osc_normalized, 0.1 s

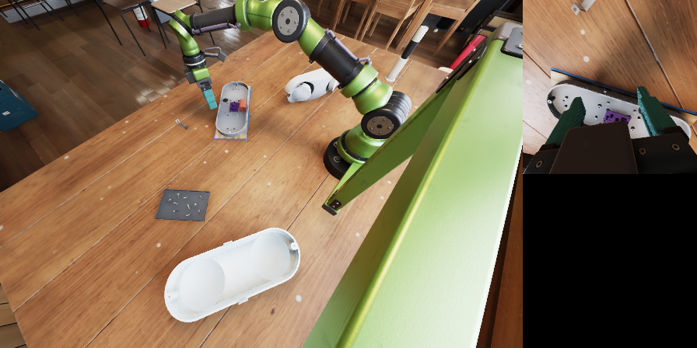R 534 145 77, -16 3 -99, 89 -42 -16, 77. Camera 21 451 527, 30 -36 -88, -77 -64 0

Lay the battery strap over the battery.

[0.045, 0.085, -0.013, 0.165, -0.081, 0.095, -0.65]
